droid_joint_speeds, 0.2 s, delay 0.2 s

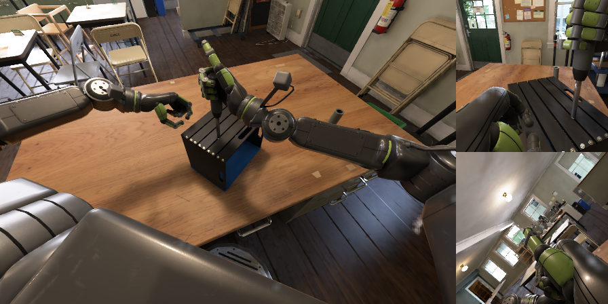R joints 79 14 -89 104 132 17 31, 387 233 401, -39 91 11, 91 37 16, 0, tips 65 96 80, 22 34 63, 6 32 58, -12 29 54, -28 41 70. L joints -38 87 28 112 139 -37 -22, 413 284 232, -4 -66 -75, -92 32 -24, 2, tips 18 -34 106, 18 -59 108, 7 -43 74, -10 -40 66, -21 -39 59. Torso joints 408. Base. Camera 91 28 607, 56 20 -81, 35 -94 0

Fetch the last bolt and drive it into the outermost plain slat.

[-0.05, -0.01, 0.02, -0.03, -0.05, -0.03, 0.01, 1.00, 0.000, 0.000, 0.000, 0.000, 0.000, 0.000, 0.000, 0.000, 0.000, 0.000, 0.000, 0.000, 0.000, 0.000, 0.000, 0.00, 0.00, 0.00, 0.00, 0.00, 0.00, 0.00, 0.98, 0.000, 0.000, 0.000, 0.000, 0.000, 0.000, 0.000, 0.000, 0.000, 0.000, 0.000, 0.000, 0.000, 0.000, 0.000, 0.000, 0.000, 0.000, 0.00]
